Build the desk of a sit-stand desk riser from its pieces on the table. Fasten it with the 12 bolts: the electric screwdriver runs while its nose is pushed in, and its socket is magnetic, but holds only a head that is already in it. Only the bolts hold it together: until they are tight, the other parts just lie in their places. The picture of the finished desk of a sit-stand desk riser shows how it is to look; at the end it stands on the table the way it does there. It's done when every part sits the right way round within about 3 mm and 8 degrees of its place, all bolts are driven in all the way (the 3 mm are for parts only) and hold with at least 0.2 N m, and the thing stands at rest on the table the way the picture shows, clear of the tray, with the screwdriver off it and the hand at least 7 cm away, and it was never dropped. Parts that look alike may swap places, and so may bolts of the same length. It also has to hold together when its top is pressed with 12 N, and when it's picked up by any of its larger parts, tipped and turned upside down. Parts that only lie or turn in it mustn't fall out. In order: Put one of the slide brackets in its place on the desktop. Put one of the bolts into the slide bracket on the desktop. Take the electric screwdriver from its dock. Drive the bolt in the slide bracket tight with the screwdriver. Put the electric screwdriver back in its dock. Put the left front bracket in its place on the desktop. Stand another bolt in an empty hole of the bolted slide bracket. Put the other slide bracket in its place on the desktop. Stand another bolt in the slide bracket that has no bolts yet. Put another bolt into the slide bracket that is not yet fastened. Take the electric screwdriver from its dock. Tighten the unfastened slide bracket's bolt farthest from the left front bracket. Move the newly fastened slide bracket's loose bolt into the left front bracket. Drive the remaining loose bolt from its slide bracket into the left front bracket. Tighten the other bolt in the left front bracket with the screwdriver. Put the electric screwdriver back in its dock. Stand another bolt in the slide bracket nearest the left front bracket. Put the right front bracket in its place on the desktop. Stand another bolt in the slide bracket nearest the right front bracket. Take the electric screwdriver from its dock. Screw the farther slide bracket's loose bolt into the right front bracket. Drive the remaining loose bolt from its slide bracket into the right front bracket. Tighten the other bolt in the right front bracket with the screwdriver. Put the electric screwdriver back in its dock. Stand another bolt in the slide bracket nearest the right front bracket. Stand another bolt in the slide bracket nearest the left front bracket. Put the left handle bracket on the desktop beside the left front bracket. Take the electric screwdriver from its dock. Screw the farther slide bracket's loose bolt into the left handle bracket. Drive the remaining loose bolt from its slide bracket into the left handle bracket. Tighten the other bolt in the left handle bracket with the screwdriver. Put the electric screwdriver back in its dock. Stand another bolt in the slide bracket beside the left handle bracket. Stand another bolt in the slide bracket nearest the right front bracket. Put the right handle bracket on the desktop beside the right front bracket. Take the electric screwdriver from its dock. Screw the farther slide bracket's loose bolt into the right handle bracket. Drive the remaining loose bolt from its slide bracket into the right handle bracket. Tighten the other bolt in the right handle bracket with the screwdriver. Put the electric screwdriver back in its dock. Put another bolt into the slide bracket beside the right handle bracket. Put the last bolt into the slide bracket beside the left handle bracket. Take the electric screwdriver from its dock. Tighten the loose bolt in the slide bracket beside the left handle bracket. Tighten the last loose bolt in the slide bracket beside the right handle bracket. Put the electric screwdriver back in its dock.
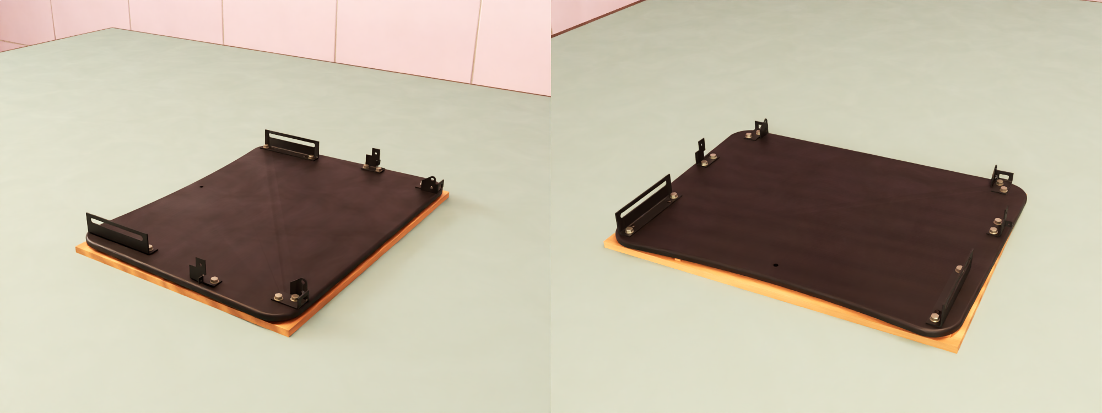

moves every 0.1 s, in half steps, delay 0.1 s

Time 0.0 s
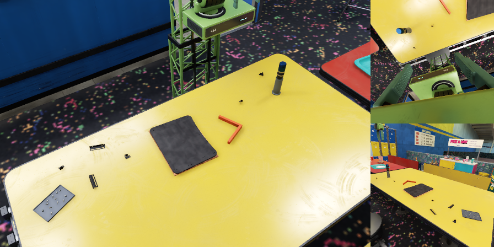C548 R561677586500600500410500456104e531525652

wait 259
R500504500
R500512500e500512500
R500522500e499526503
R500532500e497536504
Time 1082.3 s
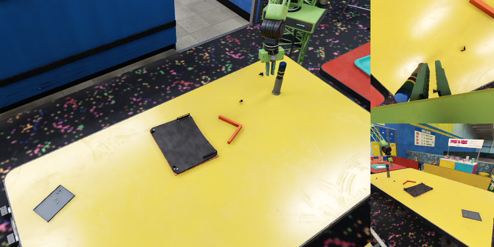C548 R598761564508598479401505485015e622615650

R501414535494528483500
R499418536495530480505
R498424537497530479500
R499430536497528479500
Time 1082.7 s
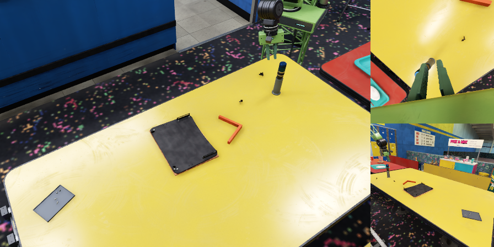C548 R598742571515595473402518506020e623603665

R501440535498528477500
R499450536498530477504
R500460533500528476500
R500466533501526475505
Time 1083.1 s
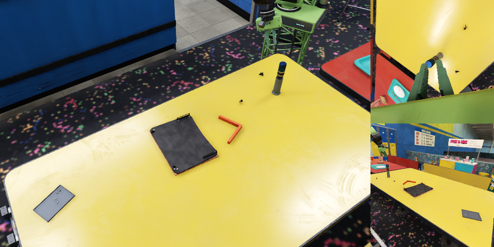C548 R598729579524591466410533527021e623595678

R499476531501526475500
R502486532503526474503
R504492531505526473500
R501498530505524473500
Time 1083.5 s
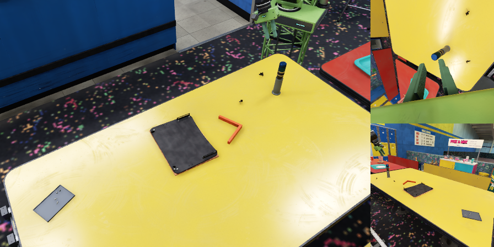C548 R599723586533586461425549544028e621592685

R501506530506524475500
R501516530508524474503
R503522530509524473500
R500526529509524473500
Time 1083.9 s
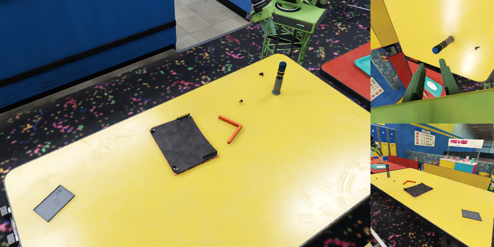C548 R599724593542581458445559559031e618592688

R500532529509522473500
R500538529509522473500
R501542526511522472500
R504544527511522472504
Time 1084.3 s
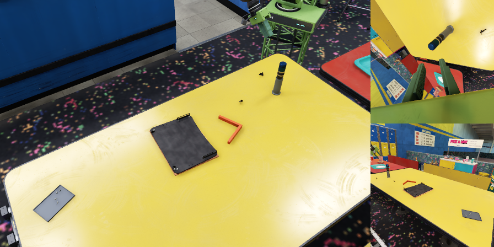C548 R599731599550574455469563571032e611595686

R503548525511520472500
R500552524514520473496
R500554522514522473500
R502560523514522473500
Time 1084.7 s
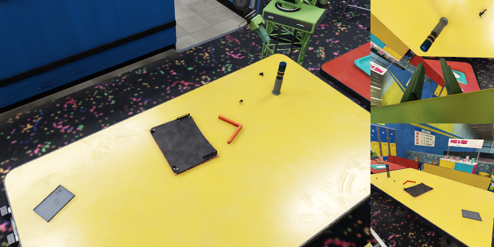C548 R600741604557567453494560580036e602601681

R501564521514520473500
R503564521514520473500
R502564523515520475500
R500566524517520474500
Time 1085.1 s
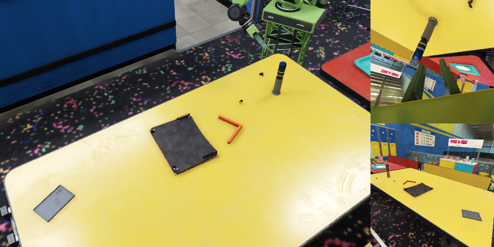C548 R600754609562560450519551584033e591610675

R500570522517520474500
R500572522515520475500
R500574524515522475500
R500580524517522474500
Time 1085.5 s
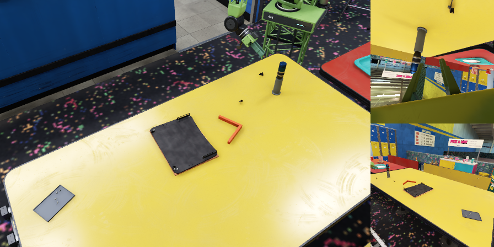C548 R600769614565554447540535585033e578623667

R499584521517520474500
R498582519517518476500
R501574517515516480500
R506564513510512484500
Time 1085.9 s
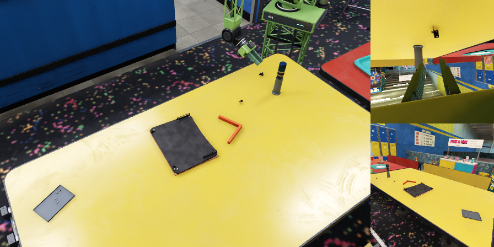C548 R600787618566548443558515580033e564642660

R502552508508508489500
R500538504505506493500
R499520503
hold
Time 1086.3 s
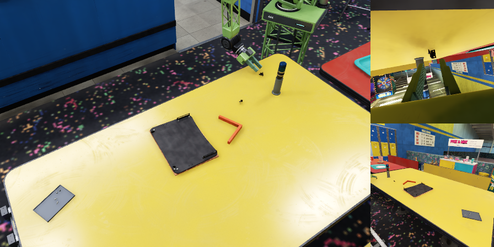C548 R601798620567546441565505576033e556654655

hold
hold
hold
R500498500502500499500
hold
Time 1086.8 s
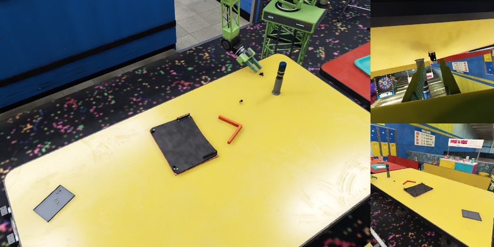C548 R601799621566546441565504576033e556655655

R500500500
hold
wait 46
R502502499500498500488
R505508496500494500500
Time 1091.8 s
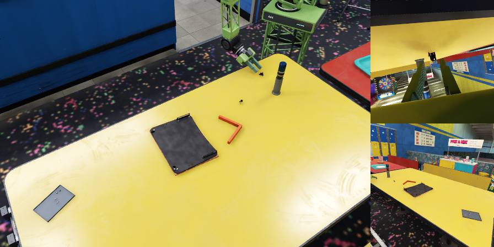C548 R601799621567546441565503576033e556655655

R507514492500492500480
R511518490500488500500
R513518489500490500500
R513514489500494500500
